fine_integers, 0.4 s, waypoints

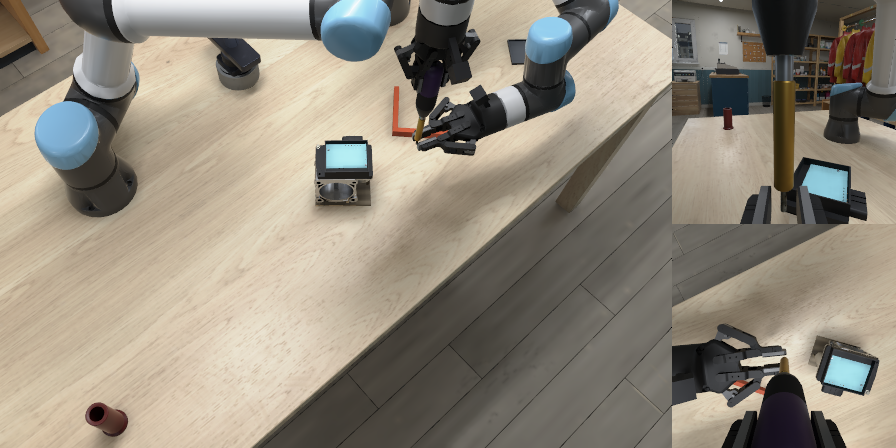R 512 77 384, 0 1 -100, -42 -91 0, 35. L 517 98 196, -34 -93 -9, -94 34 3, 17. Camera 916 -481 1163, -34 30 -89, 66 75 0
51178,7662,38408,-30629,6741,74,3546,51675,9835,19555,10168,-14183,8918,1699

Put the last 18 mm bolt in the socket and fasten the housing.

50258,6109,40107,-30625,6743,67,2339,51783,11041,19655,10616,-14330,8940,1700
